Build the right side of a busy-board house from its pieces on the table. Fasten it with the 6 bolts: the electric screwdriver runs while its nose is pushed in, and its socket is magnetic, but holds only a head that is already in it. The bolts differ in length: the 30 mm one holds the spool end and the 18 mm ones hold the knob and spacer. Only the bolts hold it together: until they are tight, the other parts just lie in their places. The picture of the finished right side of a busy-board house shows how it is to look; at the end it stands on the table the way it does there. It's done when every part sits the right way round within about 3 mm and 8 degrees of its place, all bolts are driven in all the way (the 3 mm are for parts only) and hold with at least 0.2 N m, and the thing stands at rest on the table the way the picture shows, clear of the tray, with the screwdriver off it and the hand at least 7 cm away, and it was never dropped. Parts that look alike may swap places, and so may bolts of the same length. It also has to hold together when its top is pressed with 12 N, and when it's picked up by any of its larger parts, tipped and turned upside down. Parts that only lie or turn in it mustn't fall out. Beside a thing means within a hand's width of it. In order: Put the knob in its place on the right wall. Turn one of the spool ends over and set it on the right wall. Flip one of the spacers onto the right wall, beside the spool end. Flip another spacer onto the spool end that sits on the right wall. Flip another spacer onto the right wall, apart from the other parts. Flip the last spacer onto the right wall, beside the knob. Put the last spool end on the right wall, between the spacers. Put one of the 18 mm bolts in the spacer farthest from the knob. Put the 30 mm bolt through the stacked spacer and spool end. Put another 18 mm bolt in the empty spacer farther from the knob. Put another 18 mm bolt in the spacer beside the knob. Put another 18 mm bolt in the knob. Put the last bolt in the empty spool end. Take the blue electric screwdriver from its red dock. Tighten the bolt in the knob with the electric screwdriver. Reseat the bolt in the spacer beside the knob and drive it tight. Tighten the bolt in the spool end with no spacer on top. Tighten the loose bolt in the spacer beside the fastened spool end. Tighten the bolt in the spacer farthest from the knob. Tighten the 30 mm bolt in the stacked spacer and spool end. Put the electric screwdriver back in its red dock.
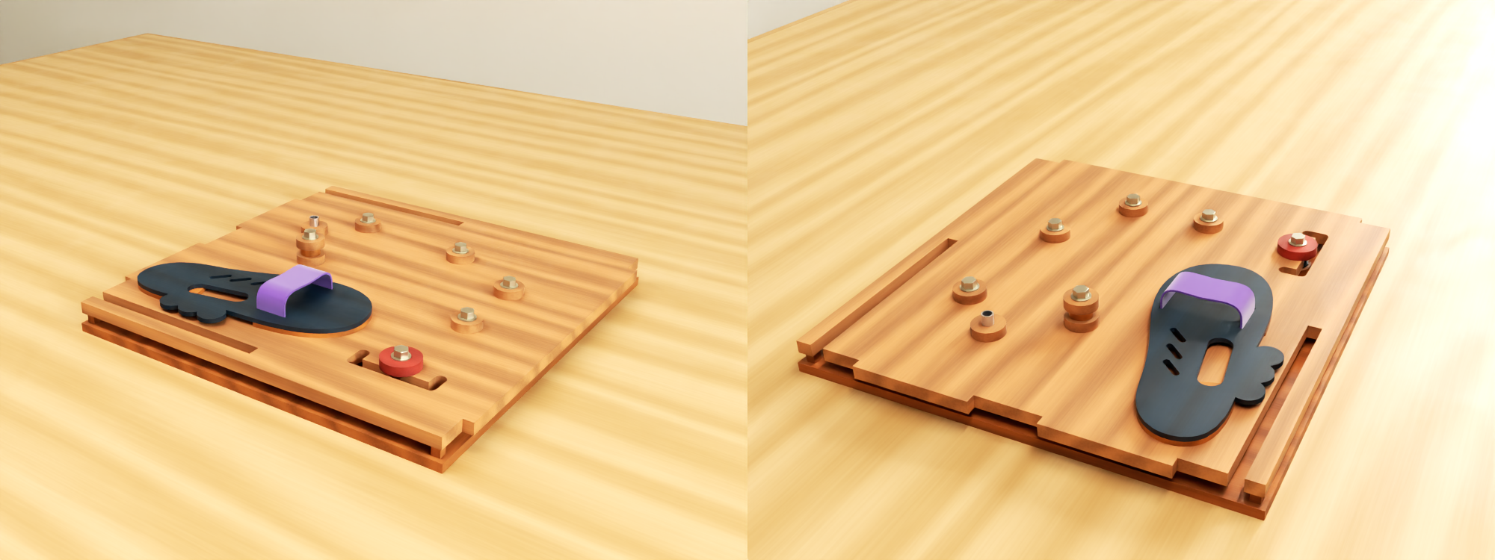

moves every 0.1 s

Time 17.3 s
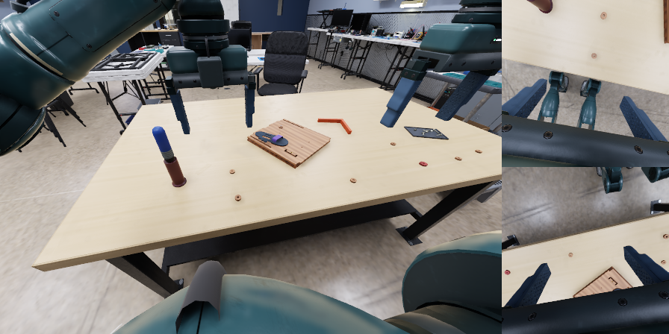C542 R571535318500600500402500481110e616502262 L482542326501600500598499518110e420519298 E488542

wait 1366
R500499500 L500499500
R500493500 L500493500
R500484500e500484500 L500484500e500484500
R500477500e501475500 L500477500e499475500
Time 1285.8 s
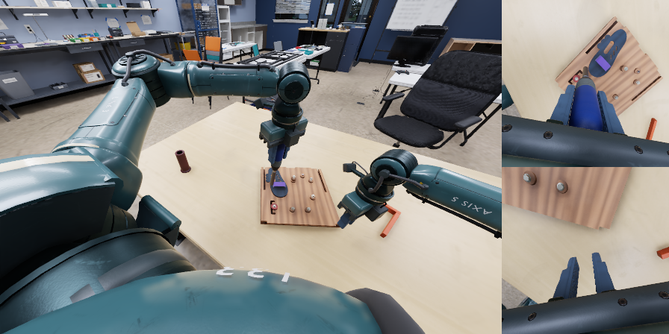C543 R567612308493600499591507540021e608547244 L519581344498599513590496543032e446527345 E535543

R542496468500500498500 L530511473504517503500e538497502
R541495469500499498500 L530512471503517504500
R541495469500499498500 L529513473503514503500
R541496469500500498500 L524515478502510502500
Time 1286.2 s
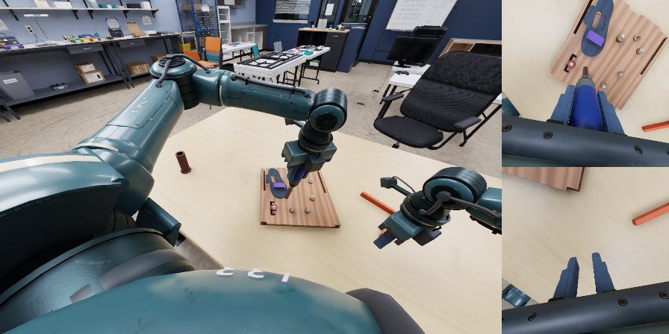C543 R584611294496600499591504541021e617546226 L532588332497598519598499520032e463529345 E535543

R542496469501500498500 L517513485501506501500
R540496470501500498500 L509509493
R536495471 L504505497
R530494474500500499500 L501502499
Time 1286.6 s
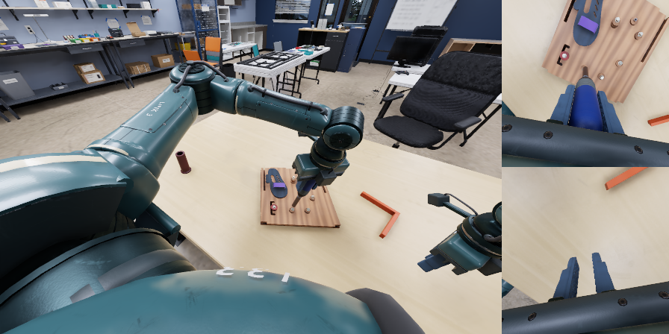C543 R601609280499600501591501541021e621544208 L537593328497598520599500514032e469531344 E535543

R522496481
R514498489499500499500
R506499495
hold
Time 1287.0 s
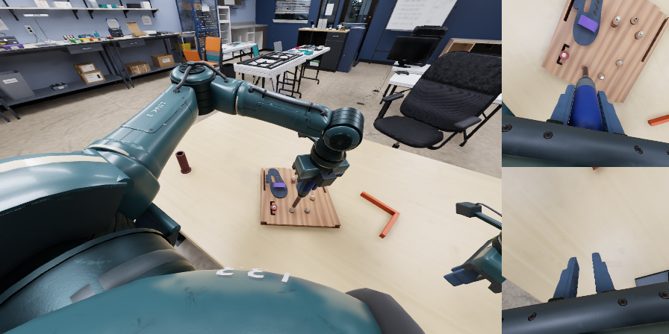C543 R608608274500600500591500541021e622543201 L537593327497598520599500514032e469531344 E535543

R500500500
hold
hold
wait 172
L499501499
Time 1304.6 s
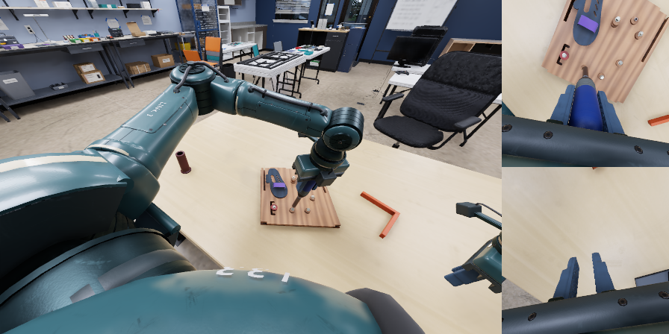C543 R608608274500600500591500541021e622543201 L537593328497598520599500514032e469531344 E535543

L498504496
L498505496
L499503498
L500502500
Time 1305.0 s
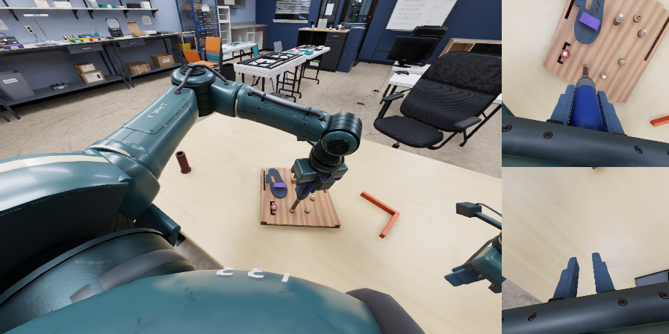C543 R608608274500600500591500541021e622543201 L536595326497598520599500514032e469532344 E535543

hold
L500501500
L500501500
L500501500
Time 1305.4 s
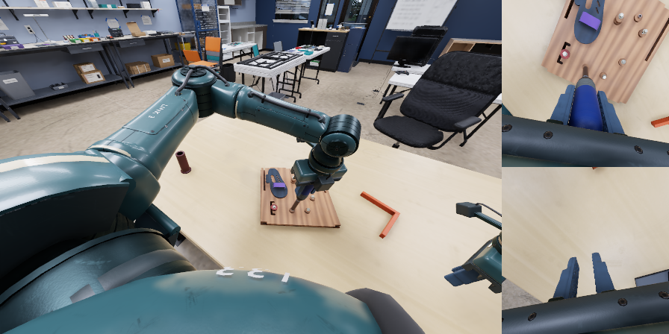C543 R608608274500600500591500541021e622543201 L536596327497598520599500514032e469532344 E535543

L500501501
L500503501
L500504501
L499504501e501498500
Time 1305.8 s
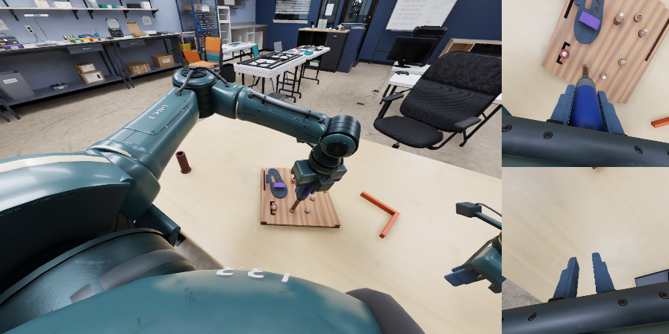C543 R608608274500600500591500541021e622543201 L536597327497598520599500514032e469533344 E535543

L499504501
hold
L499504501
hold
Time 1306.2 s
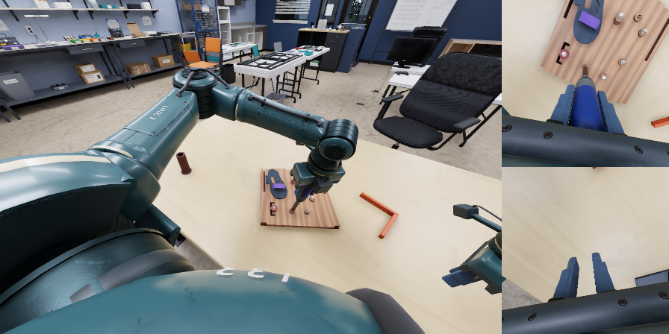C543 R608610274500600500591500541021e622544201 L536599327497598520599500514032e469533344 E535543

L499503501
hold
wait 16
L500502502499500500500
L500501504498500501500
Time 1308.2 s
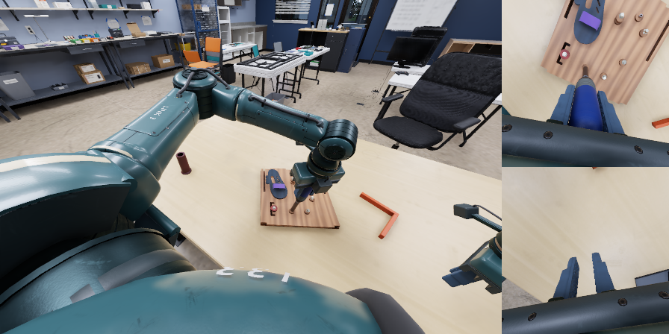C543 R608610274500600500591500541021e622544201 L536599327497598519599500514032e469533344 E535543

L500501505497500501500
L500501506496500501500
L499501506496500500500
L498501505497500499500
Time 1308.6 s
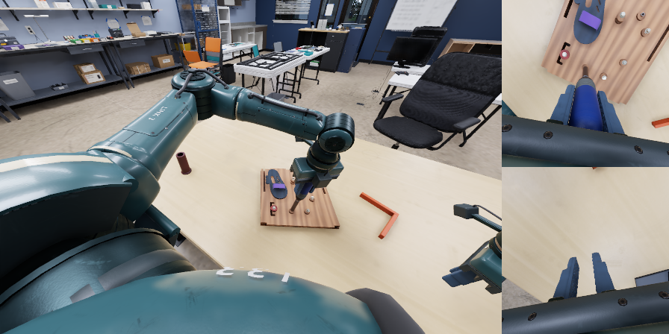C543 R608610274500600500591500541021e622544201 L536598329496599514599502514032e468534345 E535543

L498501504497500499500
L498500505497500499500
L498501505496500499500
L498501505496499499500
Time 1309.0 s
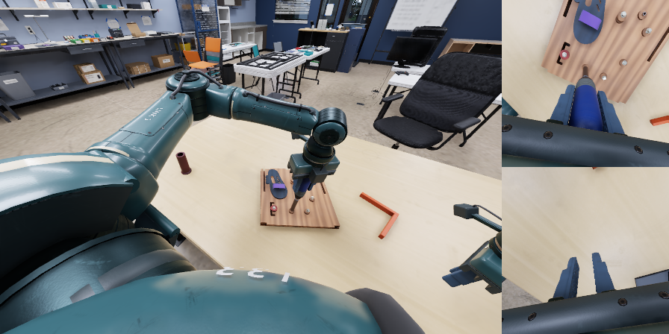C543 R608610274500600500591500541021e622544201 L536598331498600508599501514032e465535345 E535543

L498501505497500499500
L498501505497500499500
L498501505497500499500
L498501504497500499500
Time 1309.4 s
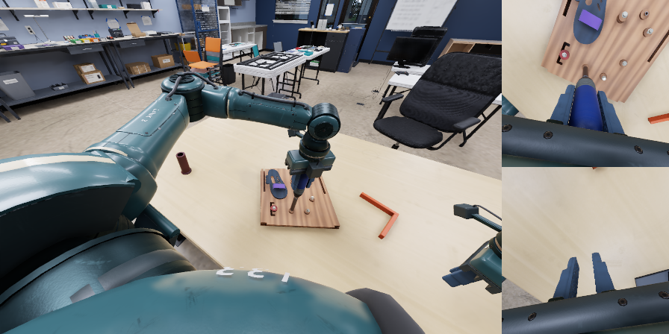C543 R608610274500600500591500541021e622544201 L535598333500600504599500515032e462536346 E535543

L498501504497500499500
L499502503
L500503501
L500504500
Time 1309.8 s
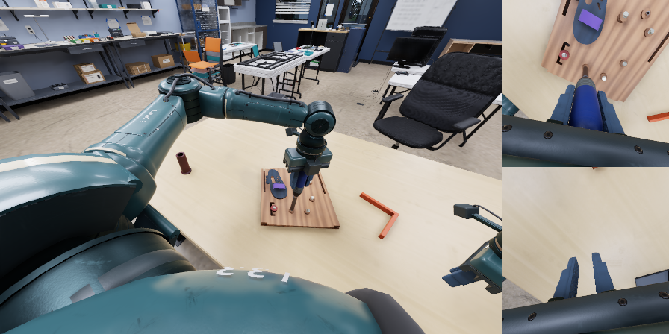C543 R608610274500600500591500541021e622544201 L535598334501600500599499515032e461537346 E535543

L500505501
L499505501
hold
L500505501
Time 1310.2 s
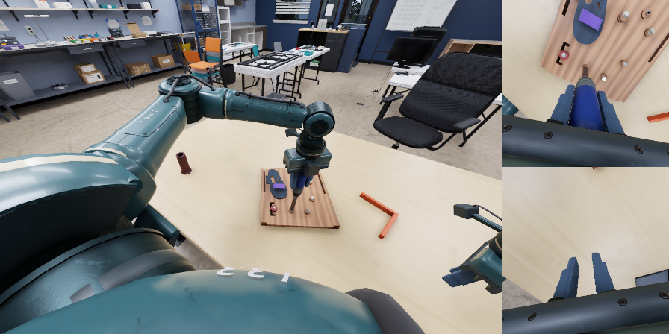C543 R608610274500600500591500541021e622544201 L535599334501600500599499515032e460537346 E535543

hold
hold
hold
L500505501
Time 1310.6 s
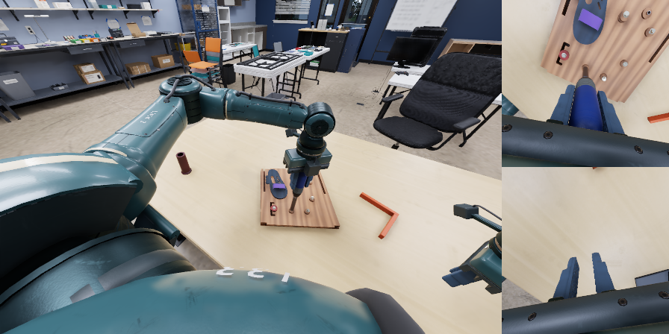C543 R608610274500600500591500541021e622544201 L535599334501600500599499515032e461537346 E535543

hold
hold
L500505501
hold
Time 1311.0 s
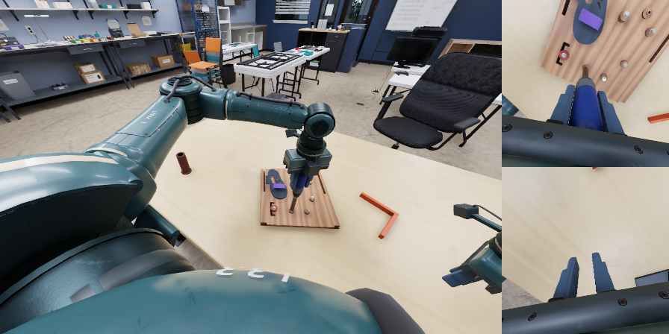C543 R608610274500600500591500541021e622544201 L535599335501600499599499515032e461538346 E535543

hold
hold
L500505501
hold
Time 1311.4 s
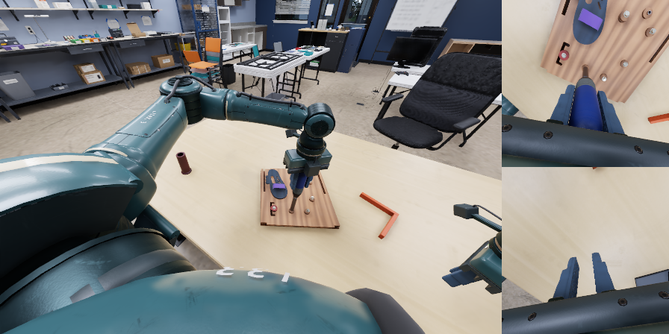C543 R608610274500600500591500541021e622544201 L535599335501600499599499515032e461538346 E535543

L500505500
hold
L500505500
hold
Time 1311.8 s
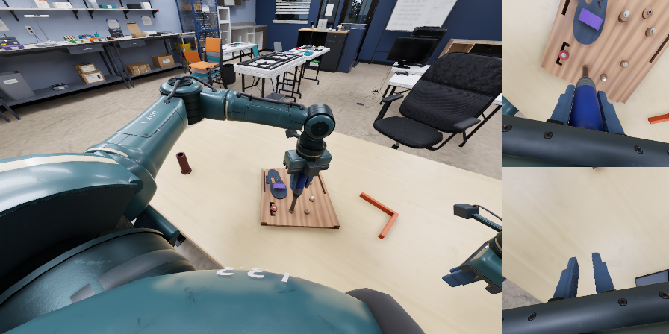C543 R608610274500600500591500541021e622544201 L535599334501600500599499515032e461538346 E535543

L500506500
hold
hold
hold
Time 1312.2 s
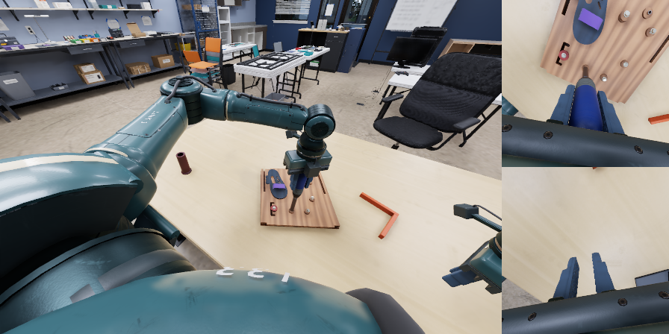C543 R608610274500600500591500541021e622544201 L535600334501600500599499515032e461538346 E535543

L500506501
hold
hold
hold
